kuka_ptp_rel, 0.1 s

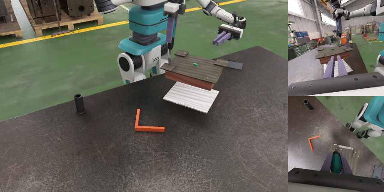R joints 103 56 -83 114 -75 106 -137, 384 -258 329, -5 -4 -100, -29 96 -3, 27. L joints 26 42 -35 90 -51 65 -85, 448 70 222, -1 -99 -14, -100 1 0, 13. Torso joints 408. Base. Camera 1045 -1125 802, -56 58 -59, 72 69 0

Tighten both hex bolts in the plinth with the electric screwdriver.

R: PTP_REL {A1 0.02, A2 0.08, A3 -0.16, A4 0.11, A5 0.06, A6 -0.19, A7 -5.64}
R: GRIP(0.0)
L: PTP_REL {A1 -0.04, A2 0.02, A3 0.01, A4 0.05, A5 0.00, A6 -0.02, A7 -0.02}
